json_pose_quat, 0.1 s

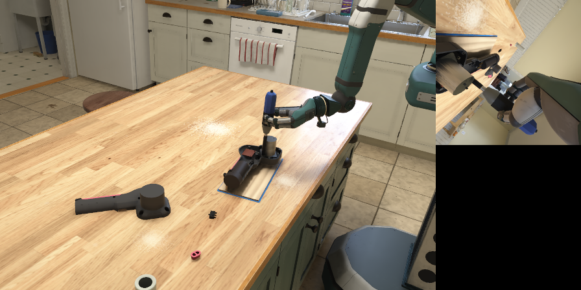R 490 417 181, 98 17 -13, -18 98 -8, 26, tips 14 26 124, 23 68 126, 6 67 125. Base. Camera 85 1429 653, 44 -76 -47, -85 -52 4
{"arm": {"position": [0.490, 0.417, 0.181], "rotation": [0.658, -0.094, 0.747, 0.032], "gripper": 0.026, "thumb": [0.014, 0.026, 0.124], "index": [0.023, 0.068, 0.126], "middle": [0.006, 0.067, 0.125]}, "base": [0.000, 0.000, 0.000]}

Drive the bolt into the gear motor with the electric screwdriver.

{"arm": {"position": [0.490, 0.415, 0.178], "rotation": [0.655, -0.097, 0.749, 0.028], "gripper": 0.011, "thumb": [0.017, 0.058, 0.111], "index": [0.021, 0.047, 0.118], "middle": [0.006, 0.054, 0.121]}, "base": [0.000, 0.000, -0.001]}
